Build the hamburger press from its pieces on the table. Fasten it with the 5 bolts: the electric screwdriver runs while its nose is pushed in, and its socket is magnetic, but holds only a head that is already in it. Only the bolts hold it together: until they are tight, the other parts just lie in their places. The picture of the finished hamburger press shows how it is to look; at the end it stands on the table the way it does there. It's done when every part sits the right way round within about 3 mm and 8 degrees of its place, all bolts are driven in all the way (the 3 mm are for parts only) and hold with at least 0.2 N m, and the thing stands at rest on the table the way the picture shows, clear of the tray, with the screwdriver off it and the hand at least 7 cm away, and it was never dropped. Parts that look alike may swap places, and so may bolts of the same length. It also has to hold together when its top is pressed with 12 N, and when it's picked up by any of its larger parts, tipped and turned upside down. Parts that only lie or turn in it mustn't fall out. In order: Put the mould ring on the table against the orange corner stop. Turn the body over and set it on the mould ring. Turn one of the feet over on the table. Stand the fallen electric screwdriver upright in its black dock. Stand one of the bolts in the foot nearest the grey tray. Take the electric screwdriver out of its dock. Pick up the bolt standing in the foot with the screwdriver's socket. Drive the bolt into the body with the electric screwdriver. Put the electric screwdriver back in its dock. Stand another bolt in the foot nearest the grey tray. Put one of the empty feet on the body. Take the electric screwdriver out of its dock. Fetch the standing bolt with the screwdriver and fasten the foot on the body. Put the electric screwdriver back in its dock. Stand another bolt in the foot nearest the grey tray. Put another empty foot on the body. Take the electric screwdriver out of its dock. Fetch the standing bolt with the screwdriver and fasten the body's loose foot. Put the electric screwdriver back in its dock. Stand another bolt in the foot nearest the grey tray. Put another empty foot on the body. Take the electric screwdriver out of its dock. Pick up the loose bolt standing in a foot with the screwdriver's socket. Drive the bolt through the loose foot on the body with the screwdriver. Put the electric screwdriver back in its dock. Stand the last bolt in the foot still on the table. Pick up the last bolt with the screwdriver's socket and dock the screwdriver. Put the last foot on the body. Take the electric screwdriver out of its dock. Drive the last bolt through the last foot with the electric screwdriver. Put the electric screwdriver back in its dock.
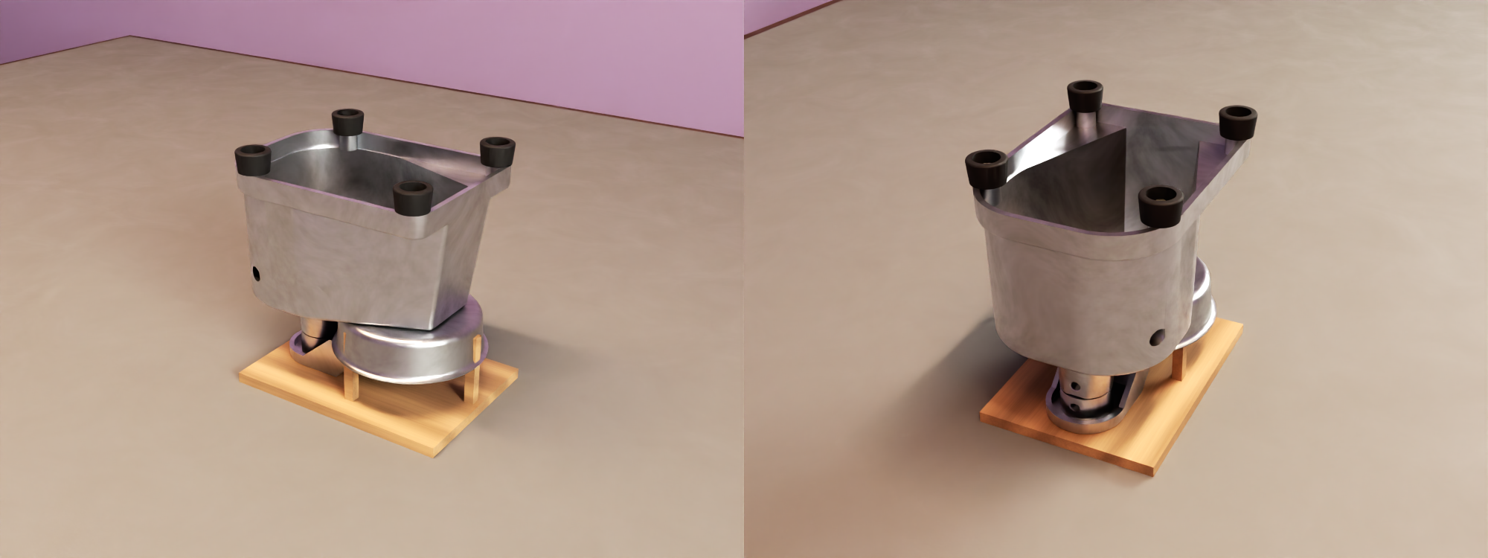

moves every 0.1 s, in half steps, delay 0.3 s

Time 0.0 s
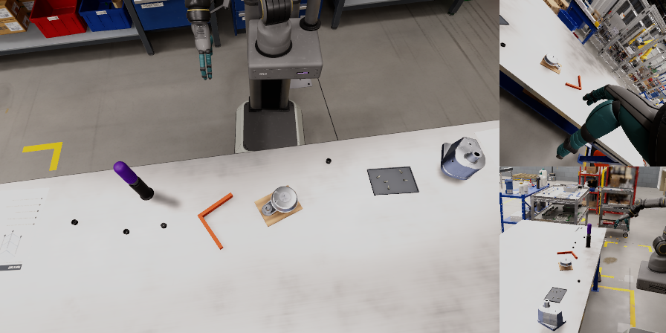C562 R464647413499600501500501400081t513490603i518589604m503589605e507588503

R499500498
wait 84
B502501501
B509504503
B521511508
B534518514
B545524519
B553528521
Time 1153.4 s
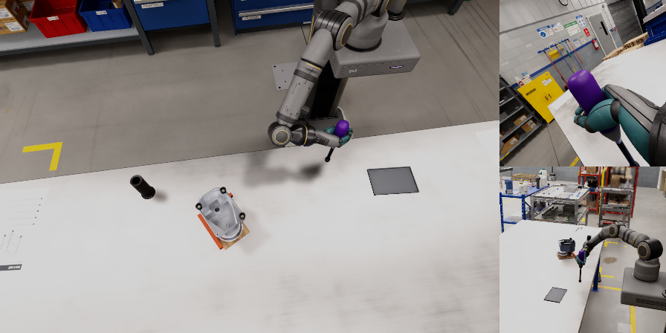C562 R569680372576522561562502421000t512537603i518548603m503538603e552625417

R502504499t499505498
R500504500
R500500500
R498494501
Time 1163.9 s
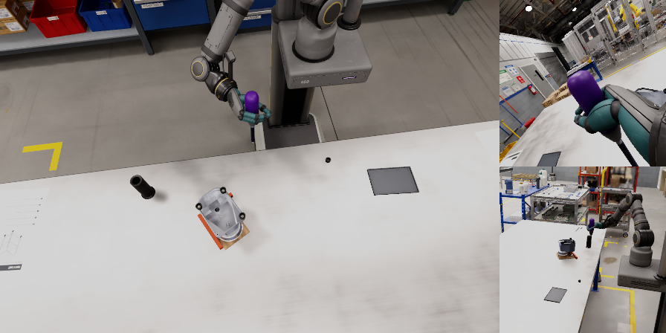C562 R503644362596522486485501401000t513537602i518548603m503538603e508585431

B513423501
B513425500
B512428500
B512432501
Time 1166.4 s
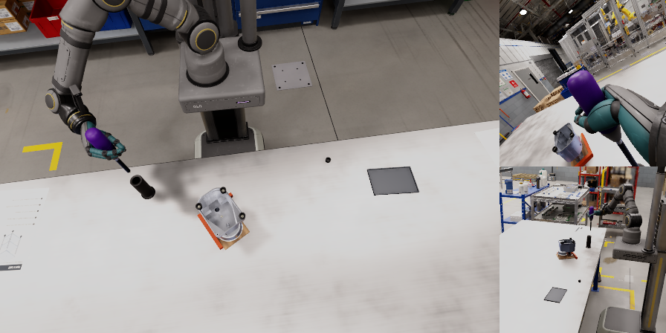C562 R414644339597522486486501401000t512537602i518548603m503538603e419585408

Rm501497498
hold
hold
Rm500498499
hold
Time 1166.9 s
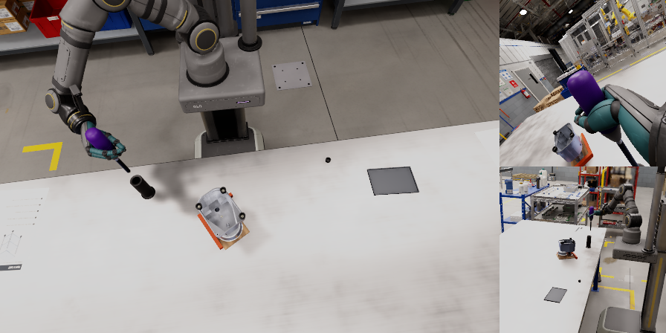C562 R414644339597522486486501401000t512537602i517548604m504538603e419585408

hold
hold
hold
hold
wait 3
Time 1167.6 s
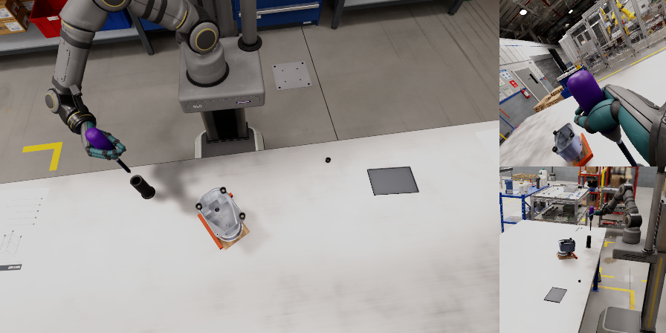C562 R414644339597522486486501401000t513537602i517548604m504538603e419585408

R501494497
R500482496500498500500
R501486493
R502506492500496500500
R501530490501496502500
R502540492
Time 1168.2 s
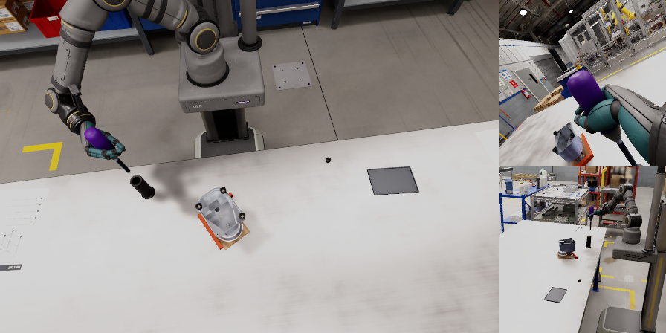C562 R414643339597522487486501401000t513537602i517548604m504538603e419585408

R502534495
R501520497
hold
hold
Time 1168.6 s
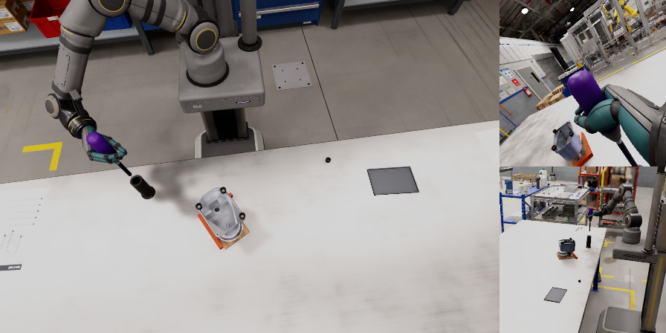C562 R414647337597522489488502401000t513537602i517548604m504538603e417587407

hold
hold
Ri500497499
hold
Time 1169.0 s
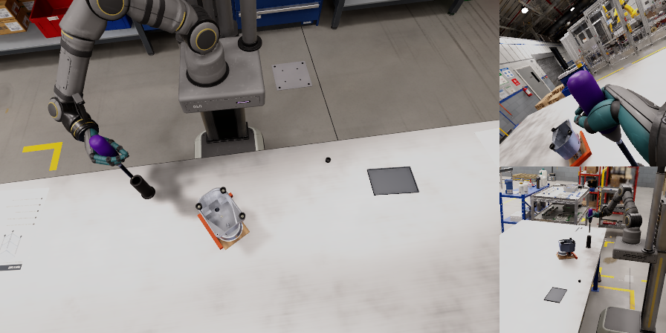C562 R414649337597522489488502401000t513537602i517548604m504538603e416588406

hold
hold
hold
hold
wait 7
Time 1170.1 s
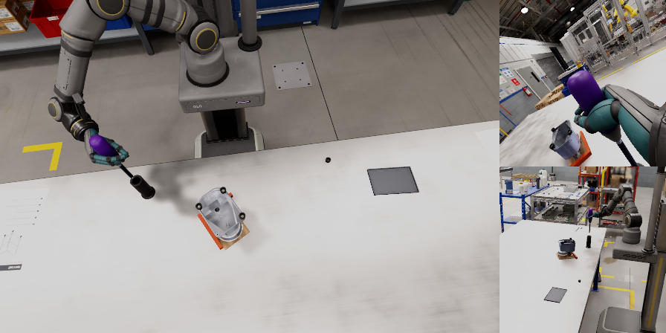C562 R414649337597522489488502401000t513537602i518547603m504538603e416588406

hold
hold
hold
hold
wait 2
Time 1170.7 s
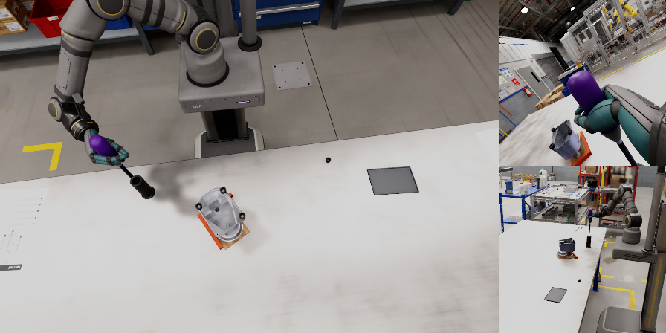C562 R414649337597522489488502401000t513537602i518547603m504538603e416588406

R500500500
R500512500500500500500
R501526502
R501548502
R501566502500500500500
R501578502
R500582500
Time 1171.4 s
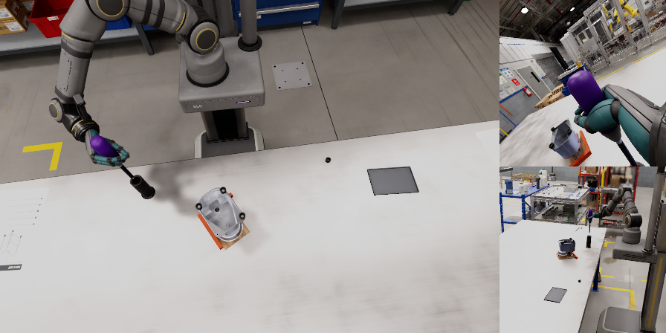C562 R414651337597522489488502401000t513537602i518547603m504538603e416589405

R500578500
R502570499
R502562499
R502552499
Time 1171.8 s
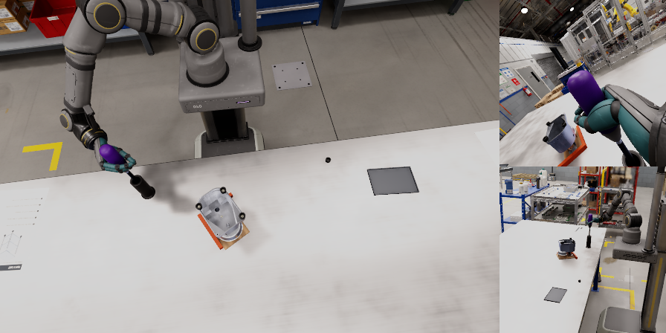C562 R414662338597521489488501401000t513537602i518547603m504538603e412596403

R503544501
R503536501
R503528501
R502522499
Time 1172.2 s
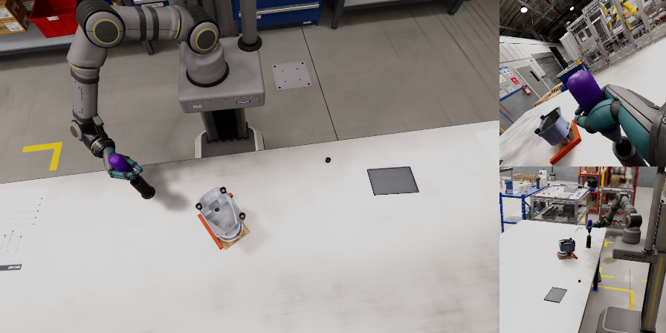C562 R414673338597521489488501401000t513537602i518547603m504538603e408603401

R500516500t499503499
R500512500
R500508500
R500504500
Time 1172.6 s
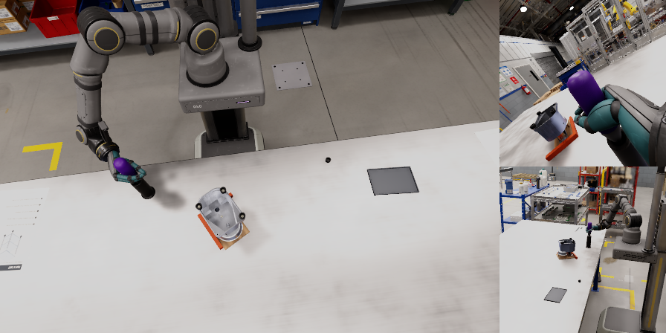C562 R414678338597521489488501401000t513537602i518547603m504538603e407607400

hold
hold
hold
hold
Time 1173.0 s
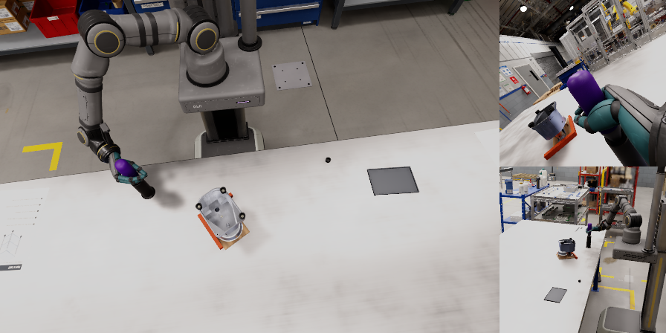C562 R414680338597521489488501401000t513537602i518547603m504538603e406608399

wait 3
R500502500499500498500t499502500i500499500m500499500
Rt499500500i500500501m500499500
Rt500499500i500501500m500501500
Rt500498500i500501500m500502500
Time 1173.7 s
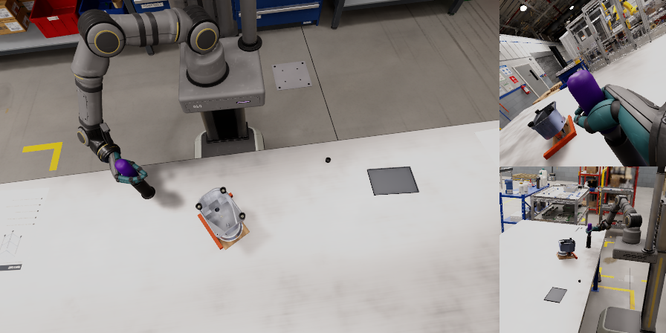C562 R414680338597522489488501401000t513537602i518547603m504538603e406608399

R502500499t500498500i500502500m500503500
Rt499497500i500503500m500504500
Rt499488501i500511501m500511501
Rt499478501i500520500m500519501
Rt499476501i500524500m500522501
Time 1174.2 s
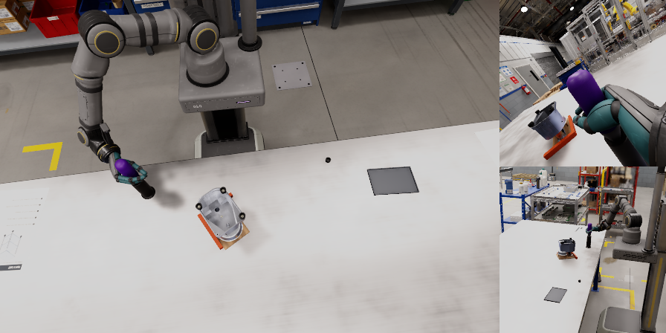C562 R414680338597521489488501401000t514535603i518550604m504539603e406609399

Rt500478501i500521500m500522501
Rt500481501i500517501m500523501
Rt500486500i500511500m500518500
Rt500492500i500504500
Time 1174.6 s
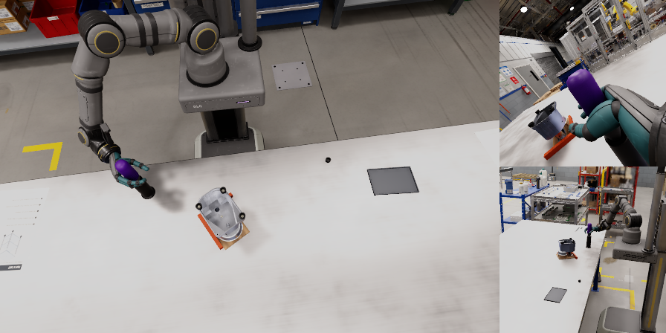C562 R414680338597521489488501401033t513517604i518568605m504557604e406609399

Ri500498500
R494500501i500499499m500502500
R479500502i500502499
R462496505
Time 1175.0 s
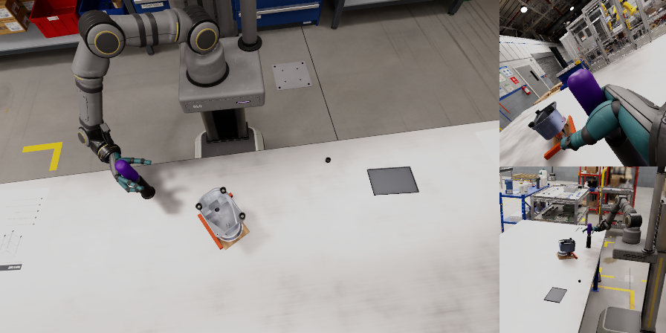C562 R414680338597521489488501401071t513498605i518584606m504580605e406609399

R445486507i500503498
R438476506i500503498
R439466506i500503498
R449466503i500504498
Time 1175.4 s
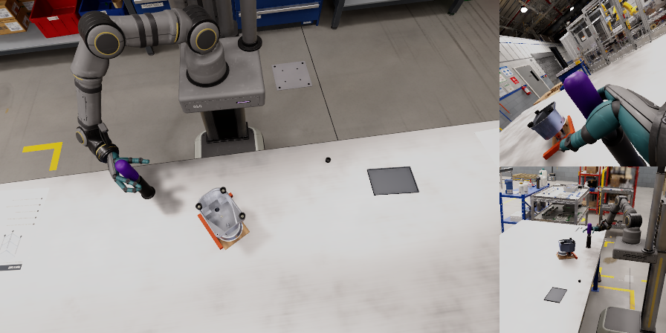C562 R412680338597521489488501401071t513497605i518580607m503582605e405610400

R461470503i500504498
R471478502i500504498
hold
hold
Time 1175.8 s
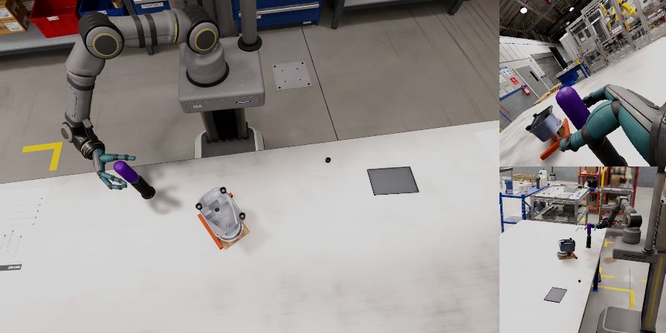C562 R402676339597521489488501401071t513497605i517580607m503582605e404611401

hold
hold
hold
Ri501503498
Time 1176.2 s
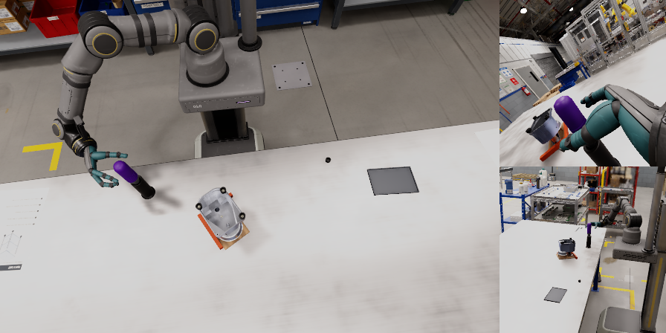C562 R399673340597521489488501401071t513497605i517580607m503582605e403611402

Ri501503498
Ri500503498
Ri500504498
Ri500504498
Ri500504498
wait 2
Rt500498499i501506498m500502500
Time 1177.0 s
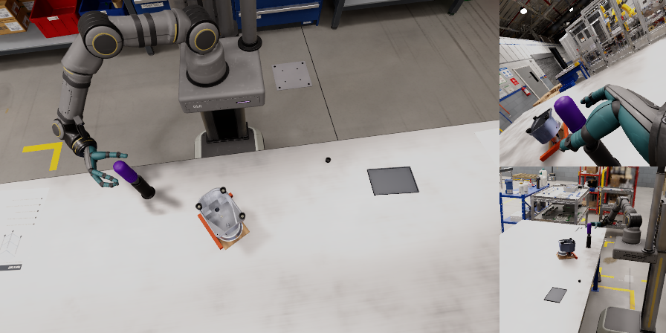C562 R399673340597521489488501401071t513497605i517580607m503582605e403611402

Rt500495499i502508498m501505500
Rt500493499i503509498m502507500
Ri502507498m502506500
hold
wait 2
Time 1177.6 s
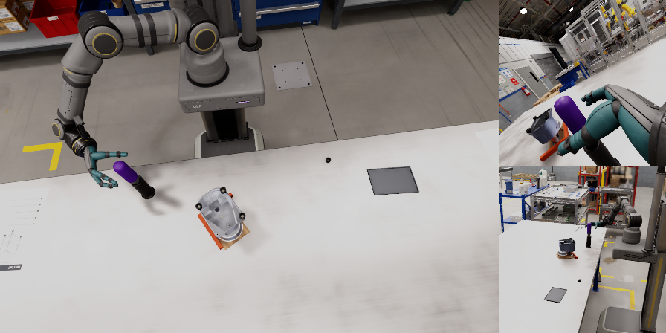C562 R399673340597521489488501401081t512491604i519586605m505587605e403611402

hold
hold
hold
hold
hold
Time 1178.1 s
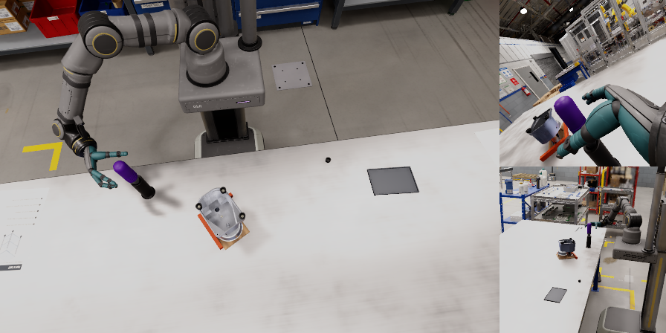C562 R399673340597521489488501401081t512490603i520589604m506589605e403611402

hold
hold
hold
hold
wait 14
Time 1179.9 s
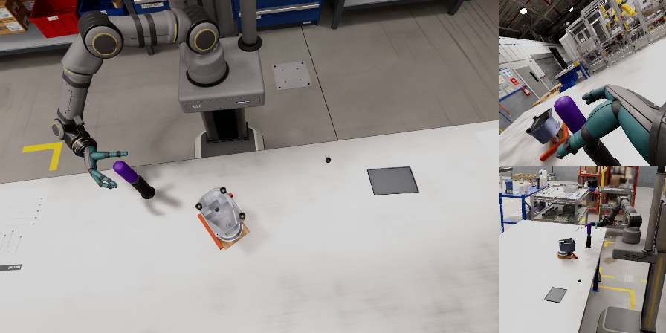C562 R399673340597521489488501401081t512490603i520589604m506589605e403611402

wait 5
R496496500
R482490501
R465484503t500508501i500496501m500495500
R448478505t500514501i500490501m500490500
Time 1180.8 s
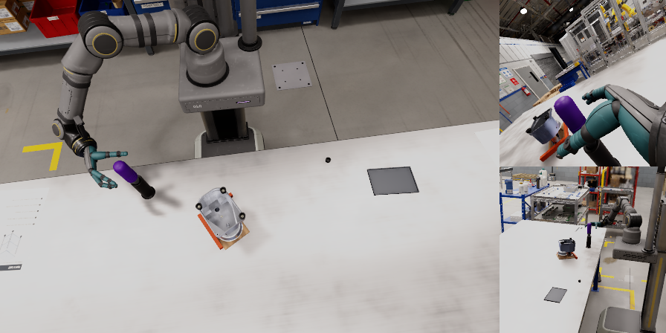C562 R399673340597521489488501401081t512490603i520589604m506589605e403611402

R447468506t500515501i500487501m500488500
R462452505501498502500t500512500i500489500m500488500
R488436502500494504500t500511500i500490500m500488500
R512424501500482513500t500512500i500489500m500488500
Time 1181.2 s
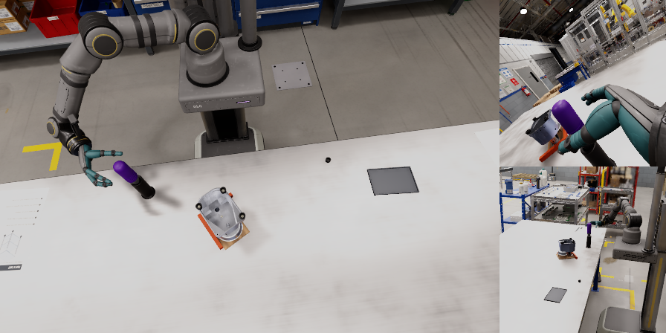C562 R394671340597521489488501401075t513497604i520584606m506585605e403613403

R531424499502472520500t500507500i500489500m500488500
R550436500500464525500t500504500i500496500m500495500
R564454502499460528500t500503500i500495500m500495500
R580470505497458529500t501508499i500496499m500497499
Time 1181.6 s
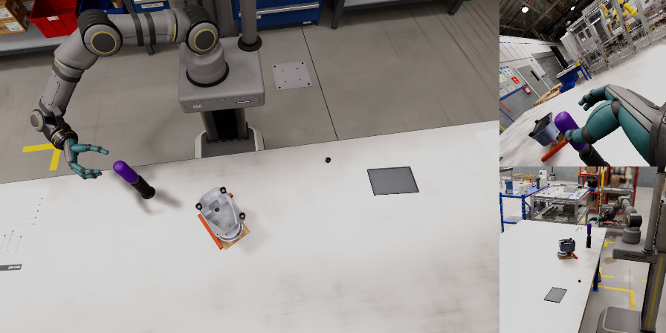C562 R390663341597523492491501400046t513511605i520570606m505570605e403610404

R593480509496458530500t502521495i499489498m500490497
R604482512495458528500t500499500i500499500m500499500
R614484513492458527500t499494501m500502501
R623486513492458527500
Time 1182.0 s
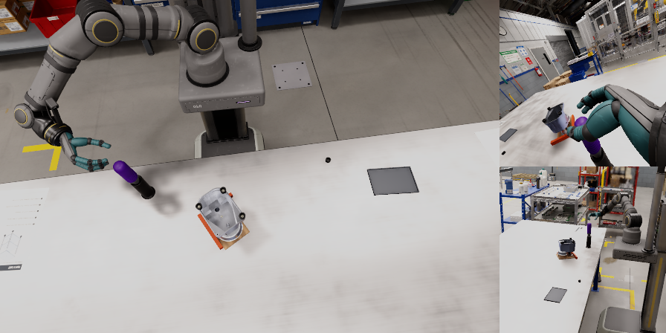C562 R399654342592537511511501401033t513517605i520562606m505562605e409601401

R631490515490458528500
R638492516487458527500
R642492519487458525500
R644492518486460524500
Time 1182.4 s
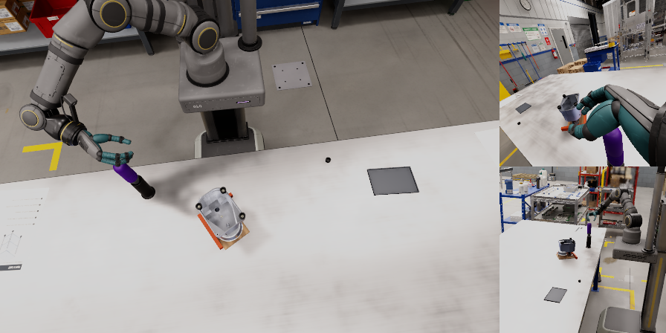C562 R416652344581551529533501406030t513518604i520561605m505561605e418591400

R645492515485460522500
R645494515485462522500
R647494516484464520500
R646496517484464518500
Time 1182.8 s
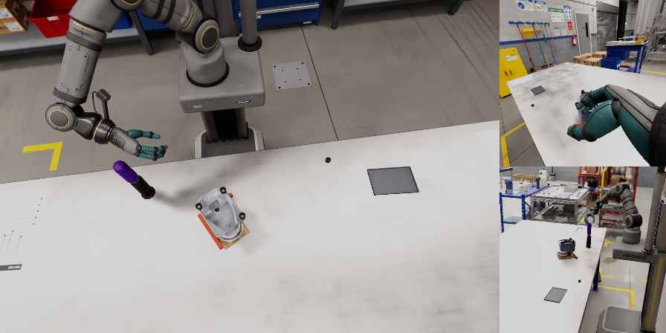C562 R437651347564565542554501416032t512517605i520561605m505562605e430580402

R644498518484464516500
R641498521483464514500
R639500522481466515500
R638502523478466514500
